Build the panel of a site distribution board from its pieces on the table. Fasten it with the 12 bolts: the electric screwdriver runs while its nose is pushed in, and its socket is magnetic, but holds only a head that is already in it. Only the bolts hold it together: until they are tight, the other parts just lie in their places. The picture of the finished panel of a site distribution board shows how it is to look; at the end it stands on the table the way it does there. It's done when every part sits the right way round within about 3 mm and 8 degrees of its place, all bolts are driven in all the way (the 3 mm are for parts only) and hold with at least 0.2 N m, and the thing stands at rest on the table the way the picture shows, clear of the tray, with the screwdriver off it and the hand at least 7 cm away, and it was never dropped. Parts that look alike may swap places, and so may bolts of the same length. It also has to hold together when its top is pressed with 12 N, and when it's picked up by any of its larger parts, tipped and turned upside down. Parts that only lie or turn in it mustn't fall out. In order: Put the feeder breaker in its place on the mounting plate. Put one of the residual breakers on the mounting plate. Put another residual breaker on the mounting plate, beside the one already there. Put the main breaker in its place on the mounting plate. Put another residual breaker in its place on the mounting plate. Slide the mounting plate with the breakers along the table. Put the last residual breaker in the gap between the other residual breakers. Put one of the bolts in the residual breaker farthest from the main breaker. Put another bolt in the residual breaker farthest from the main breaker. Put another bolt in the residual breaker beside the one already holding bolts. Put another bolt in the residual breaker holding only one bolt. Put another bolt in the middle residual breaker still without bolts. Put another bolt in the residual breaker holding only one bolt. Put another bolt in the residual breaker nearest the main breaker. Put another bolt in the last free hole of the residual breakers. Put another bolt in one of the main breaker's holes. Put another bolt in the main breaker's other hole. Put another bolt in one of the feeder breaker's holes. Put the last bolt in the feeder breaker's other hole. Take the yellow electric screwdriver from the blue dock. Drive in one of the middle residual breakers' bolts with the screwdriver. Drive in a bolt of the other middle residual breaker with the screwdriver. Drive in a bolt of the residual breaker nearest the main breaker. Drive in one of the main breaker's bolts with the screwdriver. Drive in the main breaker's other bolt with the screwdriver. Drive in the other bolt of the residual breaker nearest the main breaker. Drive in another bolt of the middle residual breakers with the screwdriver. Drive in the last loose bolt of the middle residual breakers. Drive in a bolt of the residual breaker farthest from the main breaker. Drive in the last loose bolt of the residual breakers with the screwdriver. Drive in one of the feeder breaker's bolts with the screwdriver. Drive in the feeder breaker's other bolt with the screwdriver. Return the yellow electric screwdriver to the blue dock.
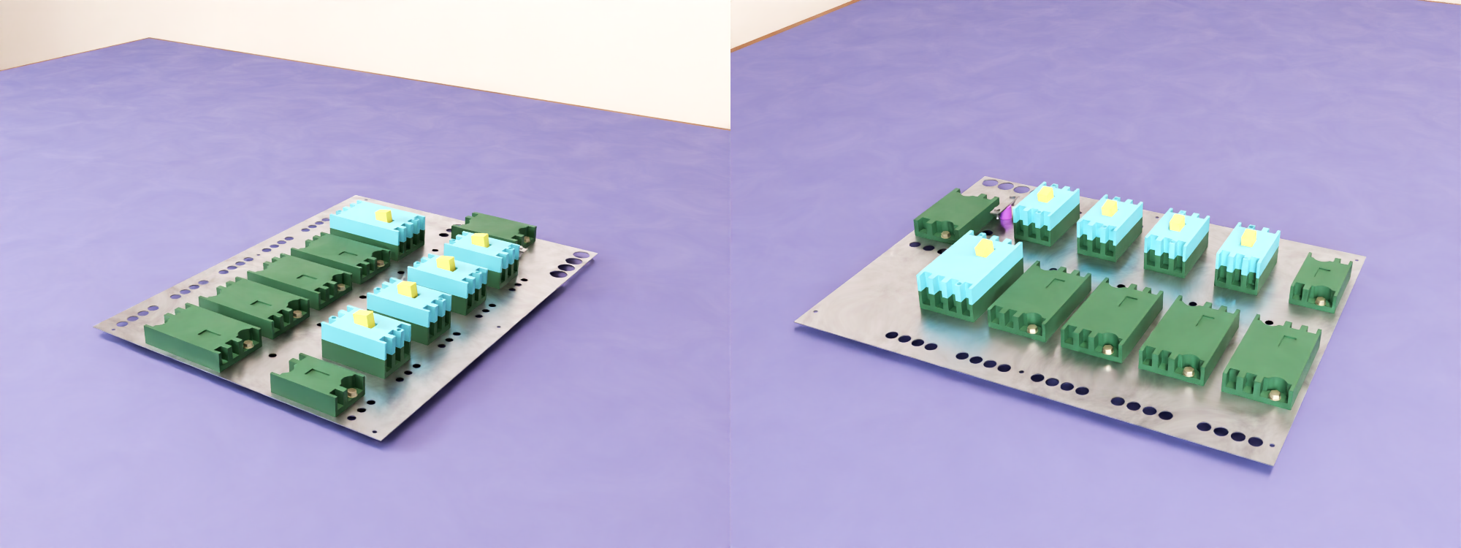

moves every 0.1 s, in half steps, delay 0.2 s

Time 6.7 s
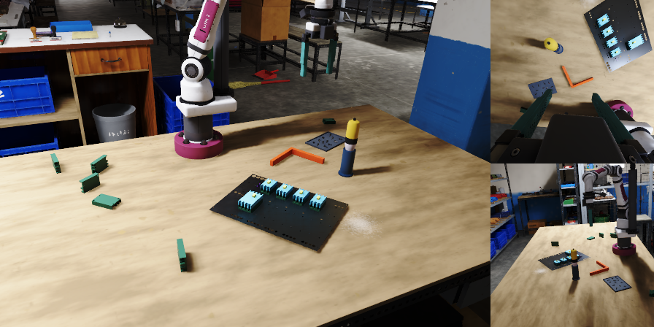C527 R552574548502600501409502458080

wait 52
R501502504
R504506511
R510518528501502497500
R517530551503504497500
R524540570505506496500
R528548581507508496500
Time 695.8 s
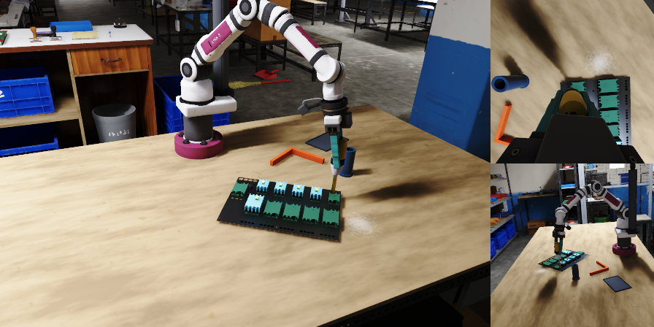C527 R565621494520598494462502407037

R500506500
hold
R500508500
hold
hold
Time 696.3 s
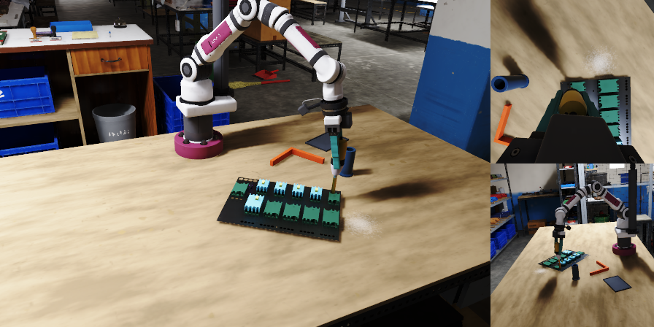C527 R565621494520598494462502407037

hold
hold
hold
hold
R500508500
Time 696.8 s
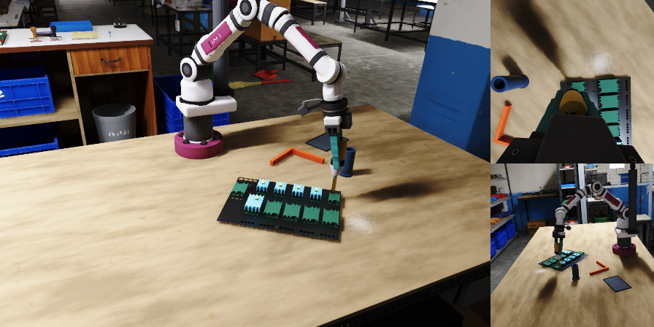C527 R565621494520598494463502407037

hold
R500506500500502500500
hold
hold
hold
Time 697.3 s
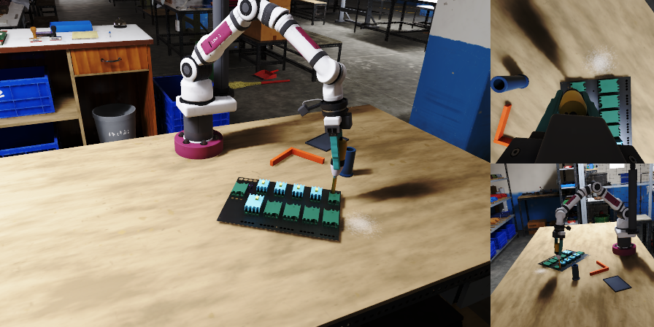C527 R565621494519598494462502408037

hold
hold
hold
R500492500500496500500
R501450502500482500500
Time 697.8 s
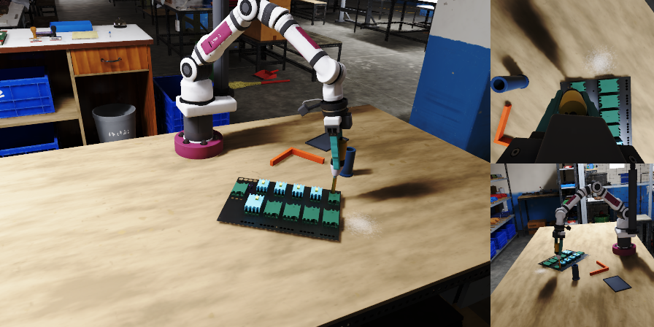C527 R565621494519598494462502408037

R501424502500472500500
R500444500
R502482499500494500500
R502496499
R500496500
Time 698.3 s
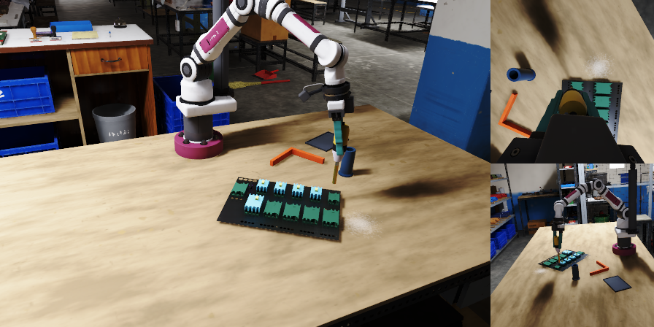C527 R564611495520598497475502403037

hold
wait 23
R502494506
R506488513
R515474533500502500500
R524460553
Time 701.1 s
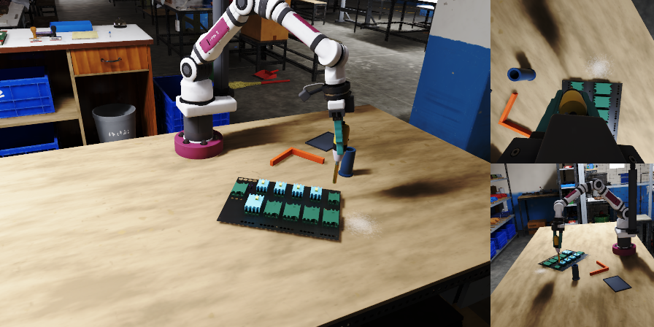C527 R565610495520598497475502403037

R533456571501502502500
R540458586
R543466591502504499500
R544476593
R541490585502502499500
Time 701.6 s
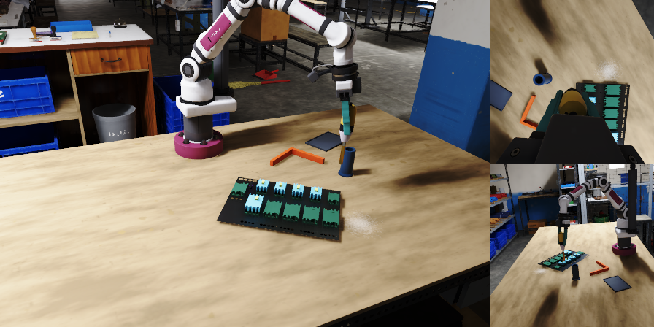C527 R574599515519598496472501404037

R535504573500502500500
R524508551
R512506528501502497500
R504504511
hold
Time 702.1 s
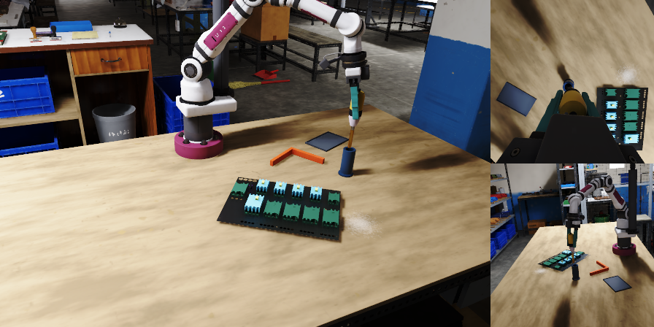C527 R582599532519598495471501404037

hold
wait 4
R500500500
R500502500
R500510500
R500518500501500502500
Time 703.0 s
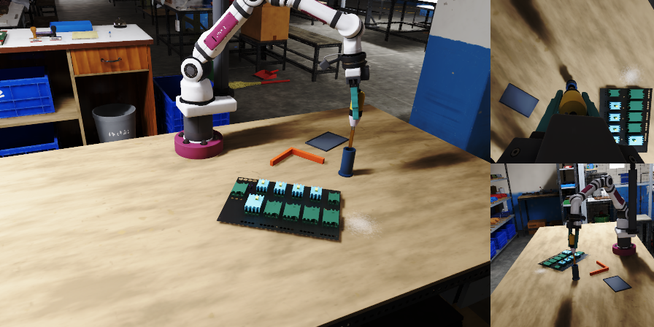C527 R582600532520598496470502405037

R500530500
R500542500
R498552501
R498558501
R500552500
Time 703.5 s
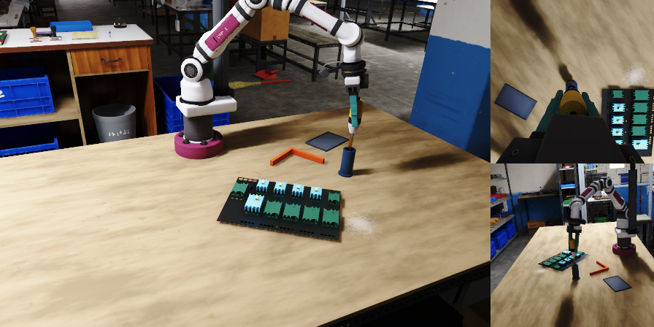C527 R582610532519598496470502405037

R500542500
R498530501
R498520501
R500512500
hold
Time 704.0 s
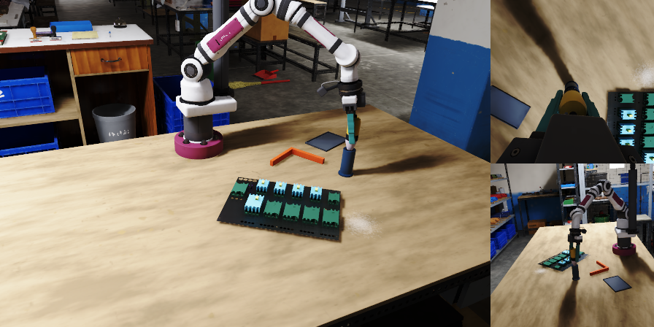C527 R582621532519598496470502405037

R500500500
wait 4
R500500500500500500525
hold
hold
hold
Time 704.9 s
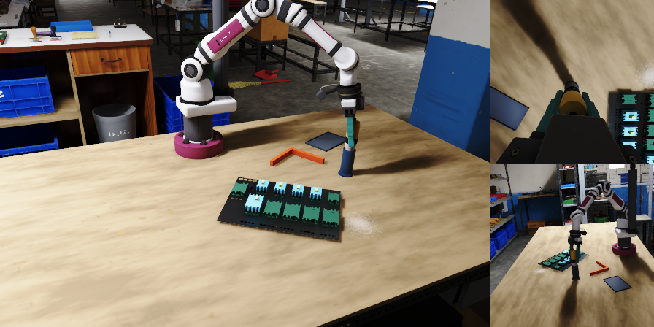C527 R582622532519598496470502405046

hold
hold
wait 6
R500496500
R500488500
R500474500
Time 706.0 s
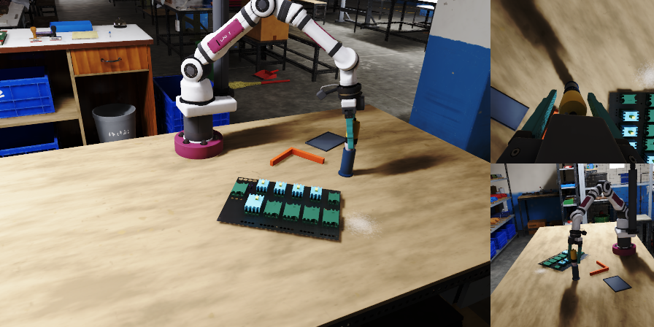C527 R582622532519598496470502405062

R500460500
R500450500
R498440501
R496432501
R496426501
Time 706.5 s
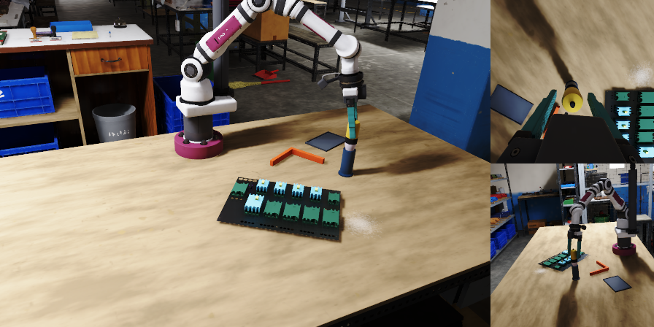C527 R582610533519598496470502405062

R496428501
R494440502
R496460501
R498478501
R500490500
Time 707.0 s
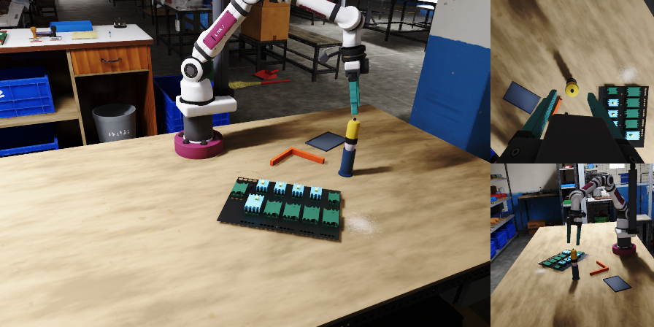C527 R581593533519598496470502405062

hold
hold
hold
hold
hold
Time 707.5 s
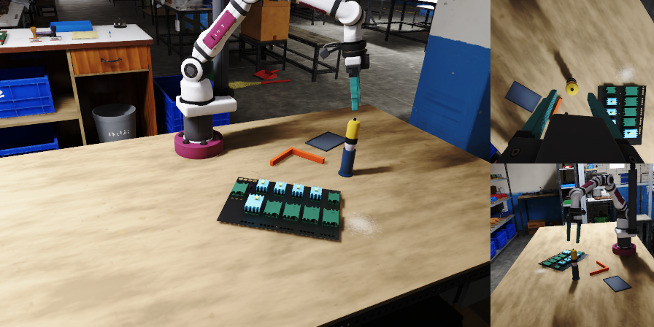C527 R581592533519598496470502405062

hold
hold
hold
hold
hold
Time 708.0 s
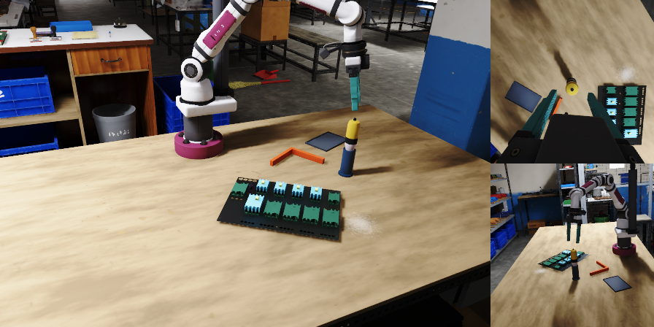C527 R581592533519598496470502405062

done
